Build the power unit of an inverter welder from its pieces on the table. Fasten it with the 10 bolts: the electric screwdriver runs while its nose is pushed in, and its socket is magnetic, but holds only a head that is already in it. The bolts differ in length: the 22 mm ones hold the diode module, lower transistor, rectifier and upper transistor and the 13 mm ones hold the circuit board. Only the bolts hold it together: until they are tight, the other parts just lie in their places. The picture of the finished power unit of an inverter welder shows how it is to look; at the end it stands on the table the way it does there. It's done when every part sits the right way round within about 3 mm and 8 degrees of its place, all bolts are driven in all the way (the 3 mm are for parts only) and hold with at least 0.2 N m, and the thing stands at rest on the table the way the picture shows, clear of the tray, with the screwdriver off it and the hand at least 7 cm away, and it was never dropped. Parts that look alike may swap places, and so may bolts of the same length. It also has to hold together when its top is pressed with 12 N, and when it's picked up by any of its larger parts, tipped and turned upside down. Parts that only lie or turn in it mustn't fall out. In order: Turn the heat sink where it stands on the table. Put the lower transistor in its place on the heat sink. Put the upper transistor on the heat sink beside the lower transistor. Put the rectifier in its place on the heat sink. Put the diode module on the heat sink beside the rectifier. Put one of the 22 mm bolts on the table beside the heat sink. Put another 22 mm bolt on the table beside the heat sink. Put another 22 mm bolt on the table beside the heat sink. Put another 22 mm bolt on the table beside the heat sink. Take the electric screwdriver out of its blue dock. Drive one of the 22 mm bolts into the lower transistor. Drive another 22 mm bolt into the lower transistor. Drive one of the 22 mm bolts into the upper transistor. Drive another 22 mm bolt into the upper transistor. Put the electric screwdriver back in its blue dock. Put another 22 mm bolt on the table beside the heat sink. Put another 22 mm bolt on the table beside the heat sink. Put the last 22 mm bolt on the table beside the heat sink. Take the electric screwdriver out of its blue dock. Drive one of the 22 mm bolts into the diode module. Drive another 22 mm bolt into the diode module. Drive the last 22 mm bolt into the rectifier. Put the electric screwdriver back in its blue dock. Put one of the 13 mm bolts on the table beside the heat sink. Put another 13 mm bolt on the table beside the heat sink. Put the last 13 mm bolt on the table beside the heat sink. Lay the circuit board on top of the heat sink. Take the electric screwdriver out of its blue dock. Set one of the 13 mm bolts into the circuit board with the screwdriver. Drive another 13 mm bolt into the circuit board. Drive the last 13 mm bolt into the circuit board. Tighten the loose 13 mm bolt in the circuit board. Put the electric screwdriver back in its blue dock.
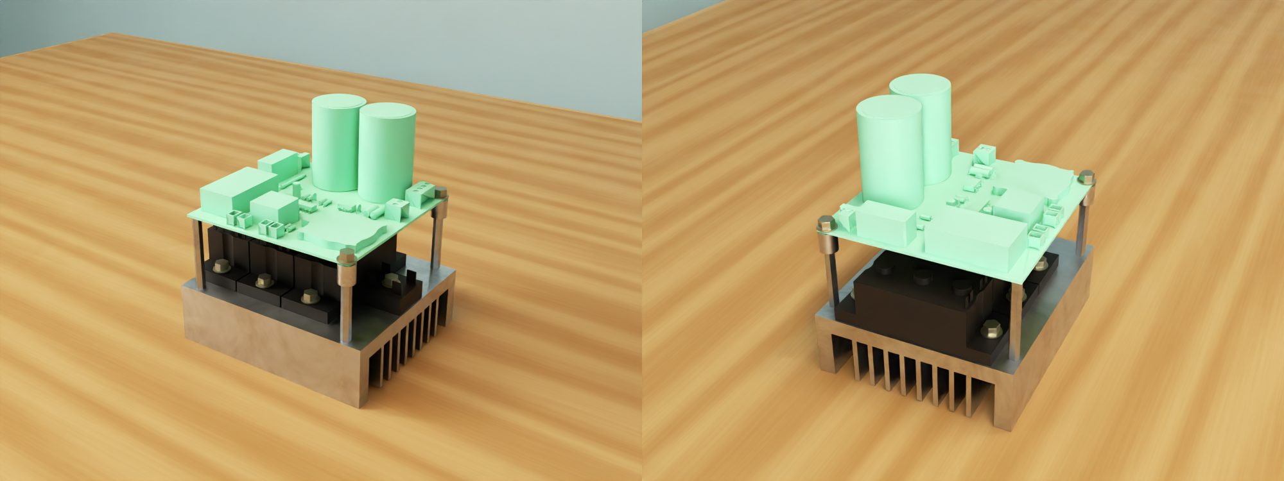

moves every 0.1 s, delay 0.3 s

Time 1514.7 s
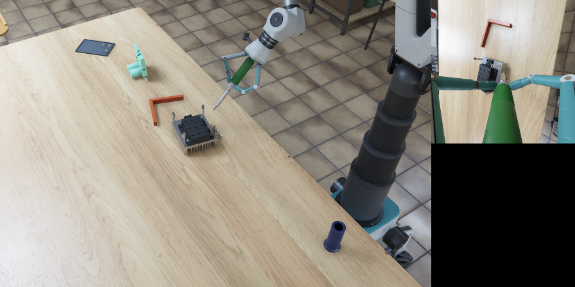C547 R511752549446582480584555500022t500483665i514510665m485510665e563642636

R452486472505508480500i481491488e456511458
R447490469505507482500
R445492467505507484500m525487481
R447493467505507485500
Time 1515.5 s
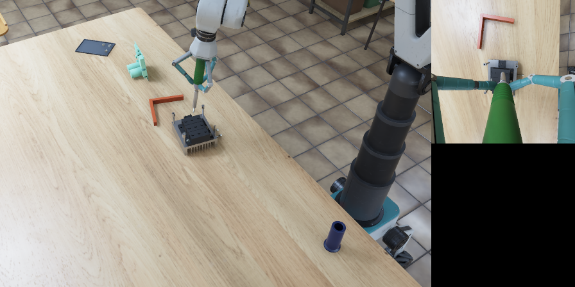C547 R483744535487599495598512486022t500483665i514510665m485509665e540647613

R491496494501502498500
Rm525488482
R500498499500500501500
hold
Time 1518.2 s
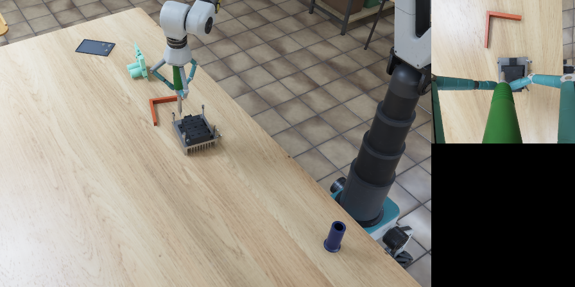C547 R472743528498600500598502481022t500483665i515510665m486509665e531649596

hold
hold
Rm524488483
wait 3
Ri480490487
hold
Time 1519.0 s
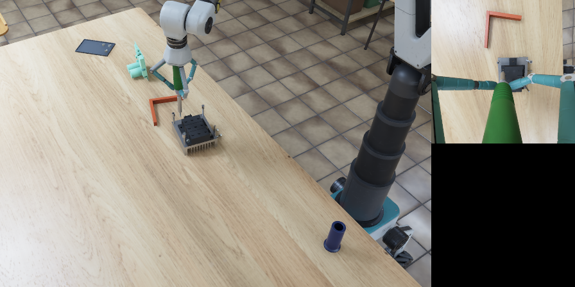C547 R472743528498600500598502481022t500482666i515509665m486509665e531649596

hold
hold
Rt500515491i480489487m523488483
hold
hold
hold
hold
hold
hold
hold
hold
hold
hold
Rm523488484
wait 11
Rm522488484
hold
hold
hold
hold
hold
Ri479489486
hold
Rm522488485
hold
hold
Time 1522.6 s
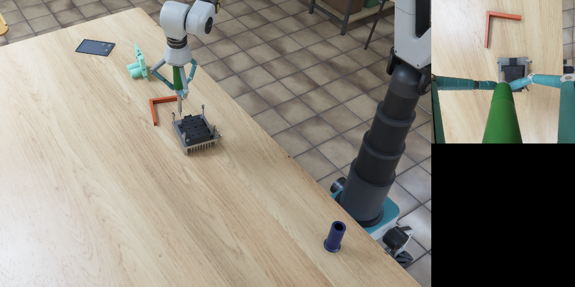C547 R472743528498600500598502481022t500482665i515510665m486509665e531649596

hold
hold
hold
Rt500516491
hold
hold
hold
Ri479488486m522489485
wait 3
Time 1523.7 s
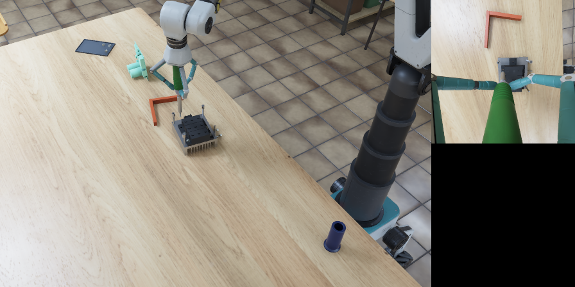C547 R472743528498600500598502481022t500483666i515510665m486509665e531649596

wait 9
Rm521489486
hold
hold
hold
hold
Rt500516490
hold
R501501499
R501506499
R502514499i479487485
R502519499
R502521499500500500500e499507493
R502519499
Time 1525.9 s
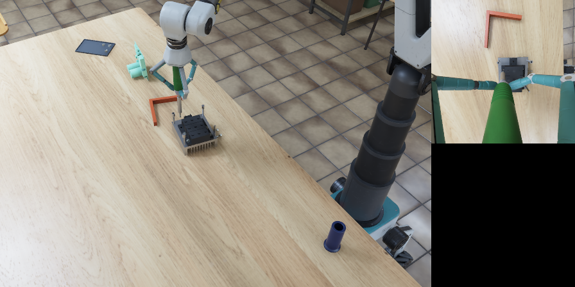C547 R471744528498600500598502481022t500483665i515510665m486509665e531649596

R502513499
R503509499
hold
hold
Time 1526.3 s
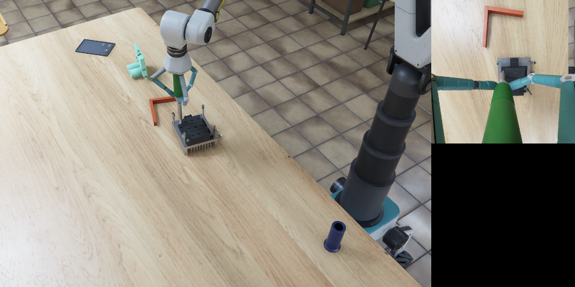C547 R471751528498600500598502481022t500482665i515509665m486509665e530651594

hold
hold
hold
hold
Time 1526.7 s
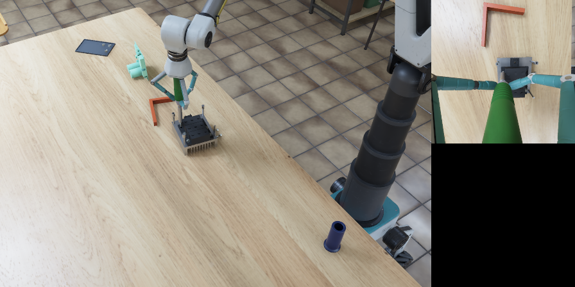C547 R472754528498600500598502481022t500482665i515509665m486509665e530652593

hold
Rm521489487
hold
hold
hold
hold
hold
Rm520489487
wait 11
Ri479487484
hold
hold
hold
hold
hold
hold
hold
hold
Rm520490488
hold
hold
hold
hold
hold
hold
hold
hold
Ri479486484
hold
hold
hold
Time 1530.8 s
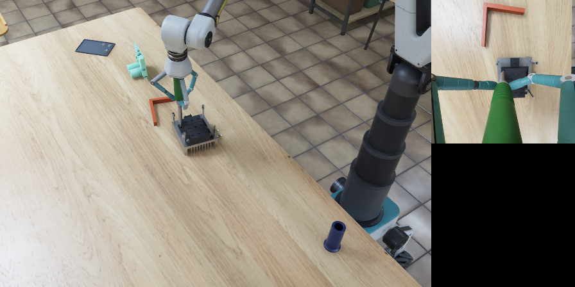C547 R472754528498600500598502481022t500483665i515509665m486509665e531652593

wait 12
Rt500517489
hold
hold
Rm519489488
hold
hold
hold
hold
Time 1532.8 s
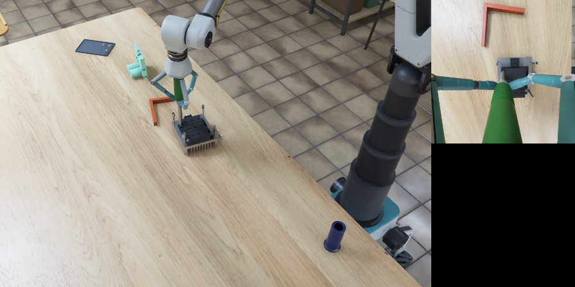C547 R472754528498600500598502481022t500483665i515509665m486509665e531652593

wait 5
R502498499
R502499499
R503500499
R502500499
R502500499
R502500499
R502501499
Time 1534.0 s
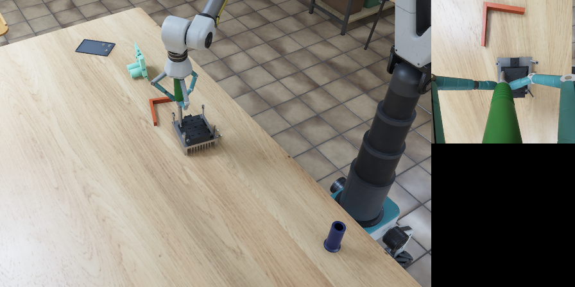C547 R472754528498600500598502481022t500482665i515509665m486509665e530652593

R502501500
R502501500
hold
hold
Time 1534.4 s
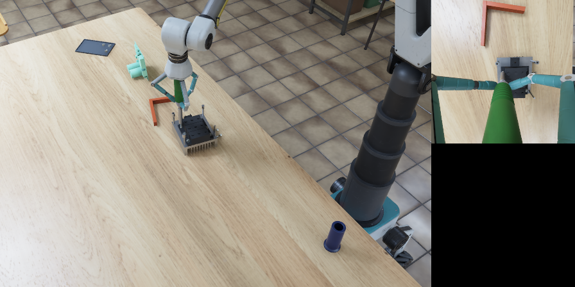C547 R472755527498600500598502481022t500482665i515509665m486509665e530653593

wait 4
R501498499
R501500500
R502502500499500500500
R502504500
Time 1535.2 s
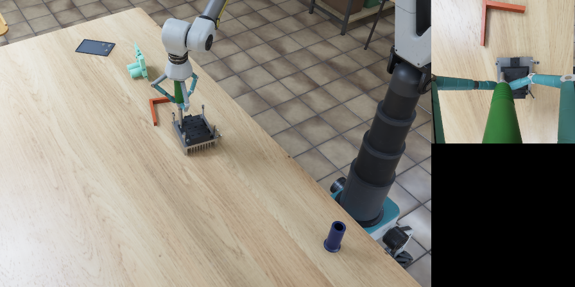C547 R472756527498600500598502481022t500482665i515509665m486509665e530653593

R502504500
R502504500i479485484
R502503500
Rm519490489
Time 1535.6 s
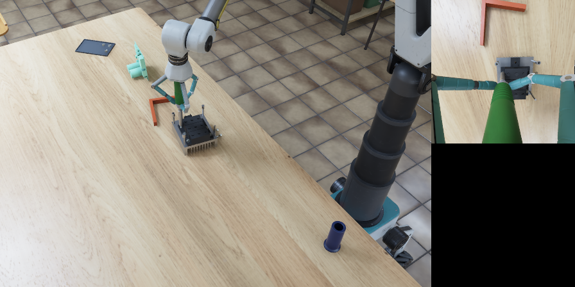C547 R472758527498600499598502481022t500482665i515509665m486509665e531654593

R501500500
hold
hold
hold
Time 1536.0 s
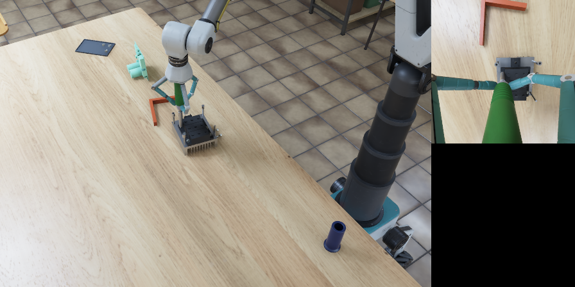C547 R472759528498600499598502481022t500482665i515509665m486509665e531654593

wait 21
Rm518489489
hold
hold
hold
hold
hold
hold
hold
hold
hold
hold
hold
hold
hold
hold
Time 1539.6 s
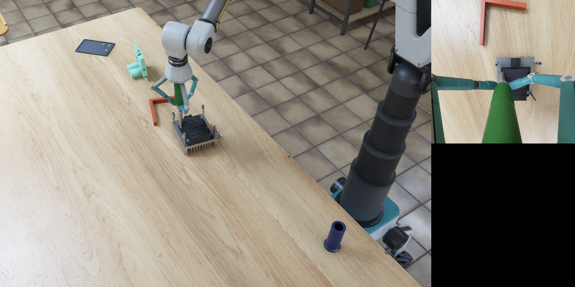C547 R472759527498600499598502481022t500482665i515509665m486509665e531655592

hold
hold
hold
hold
Ri479485483
hold
hold
hold
hold
hold
hold
hold
hold
hold
hold
hold
hold
hold
Rm518489490
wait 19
R502501499m517489490
hold
hold
R502501500500501500500
hold
R502502500
hold
R502502500500501500500
hold
R502502500
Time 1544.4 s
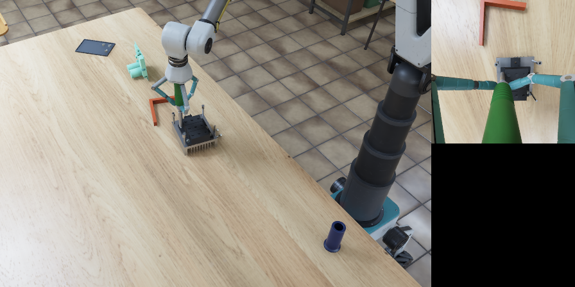C547 R472759527498600499598502480022t500482665i515509665m486509665e531655592

R502502500500501500500
Rm517490491
R502502500
R502502500500501500500
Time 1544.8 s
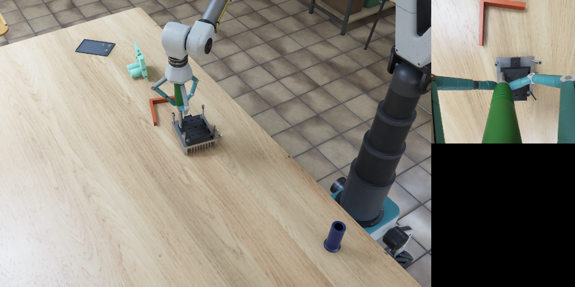C547 R472759528498600499598502480022t500482665i515509665m486509665e531655592

hold
hold
R502503500
R502503500500501500500
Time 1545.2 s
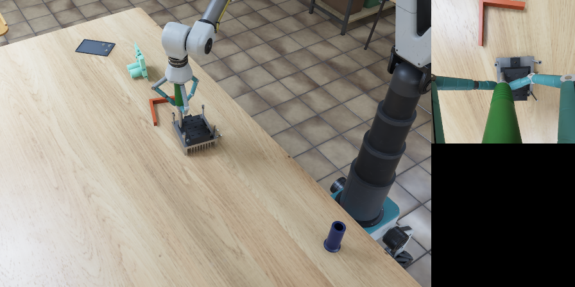C547 R472759528498600499598502478022t500482665i515509665m486509665e531655592

hold
hold
hold
R502502500500501500500
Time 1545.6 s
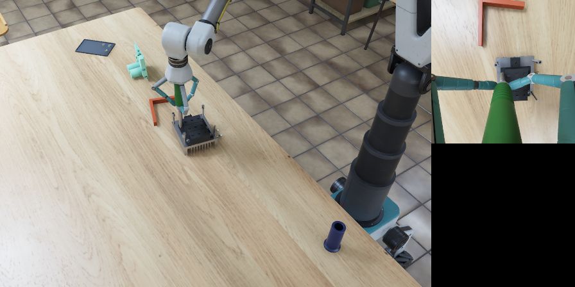C547 R472760528498600499597502478022t500482665i515509665m486509665e531655592

hold
R502503500
R502503500500501500500
hold
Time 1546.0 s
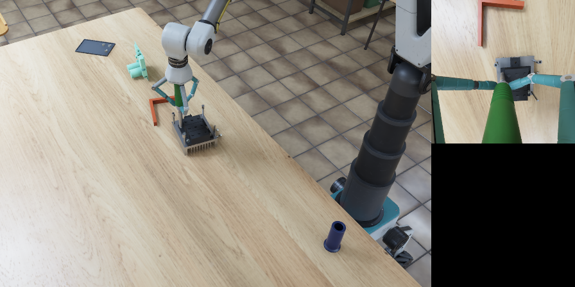C547 R472760528498600499597502477022t500482665i515509665m486509665e531655592

Ri478485484
R502502500500501500500
hold
R502503499
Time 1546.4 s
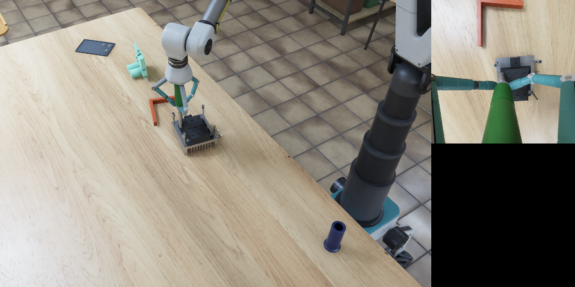C547 R472760528498600499597502476022t500482665i515509665m486509665e531655592

R503503499i478485483
R503503499500501500500
hold
hold
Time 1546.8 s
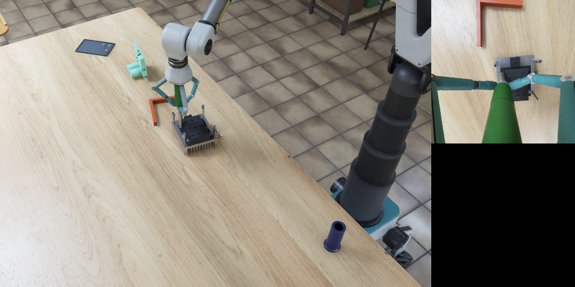C547 R472760528498600499597502475022t500482665i515509665m486509665e531655592

R503502500t500518489
R504502500499501500500
Rm516490491
R504502499500501500500
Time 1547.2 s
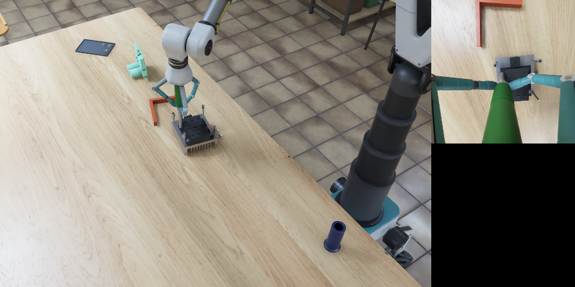C547 R472761528498600499597502474022t500482665i515509665m486509665e531656592

R503502499500501500500
hold
R503502499
hold
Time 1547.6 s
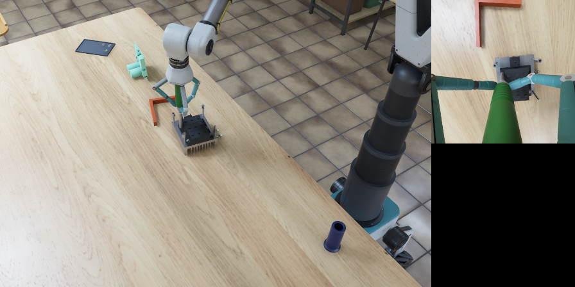C547 R472761528497600499596502473021t500482665i515509665m486508665e531656592

R503503499
R503503499500501500500
hold
hold
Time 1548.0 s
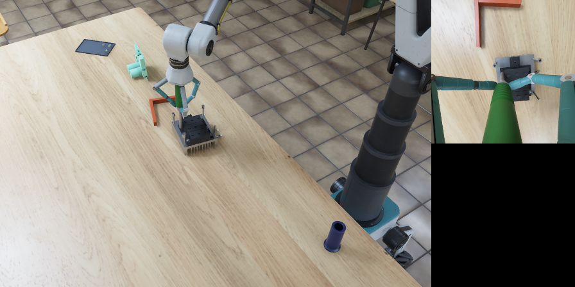C547 R472761528497600499596502473021t500482665i515509665m486508665e531656592

R503502500500501499500
Ri477490485m515487491
R504503501500502499500m512485491
R501497499500500501500i475489483m514487490
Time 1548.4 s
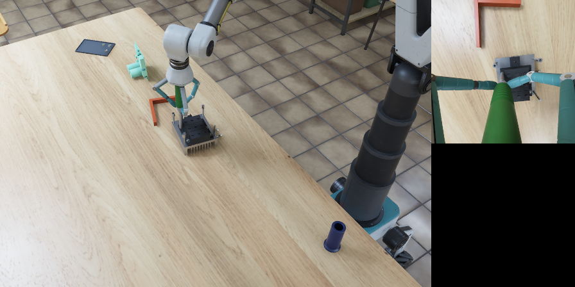C547 R472761527497600499596503472022t500482665i518505665m489511665e531656592

hold
R501498498500499500500
hold
Ri476489484
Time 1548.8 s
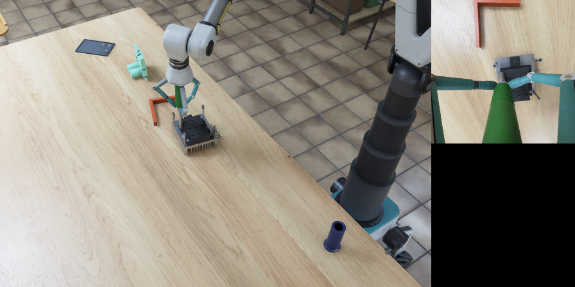C547 R472761527497600499596503472022t500482665i516507665m487509666e531656592

hold
Rm515487490
hold
hold
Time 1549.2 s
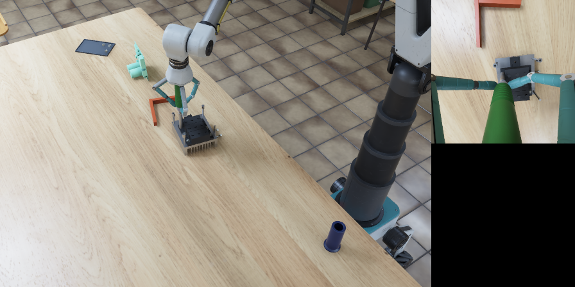C547 R472761528497600499596503472022t500482665i516507665m487509666e531656592

hold
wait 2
Ri476489484m515486490
hold
hold
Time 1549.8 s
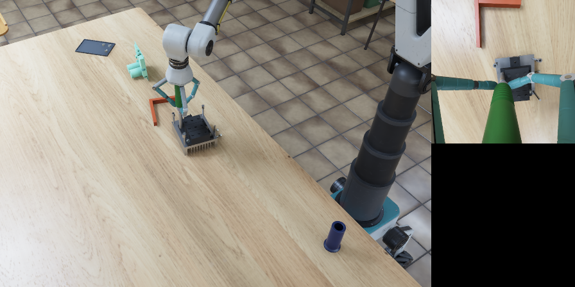C547 R472761528497600499596503472022t500482665i516508665m486509666e531656592

Rt500518489i476489484
hold
hold
hold
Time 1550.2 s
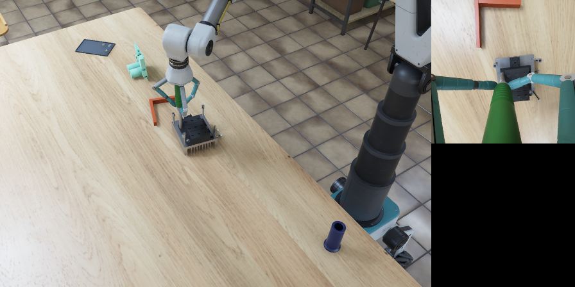C547 R472761528497600500596503472022t500482665i515508665m486509666e531656592

Rm516487489
hold
Ri477489484
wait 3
Rm516486489
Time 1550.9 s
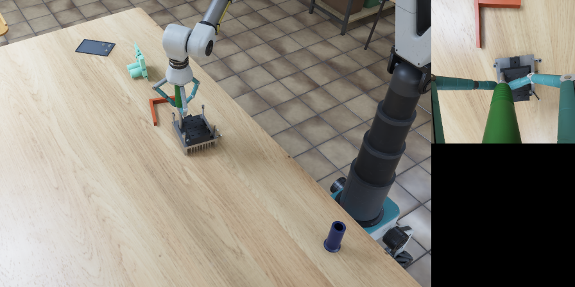C547 R472761528497600500596503472022t500482665i515508665m486509666e531656592

Ri477490484
hold
hold
hold
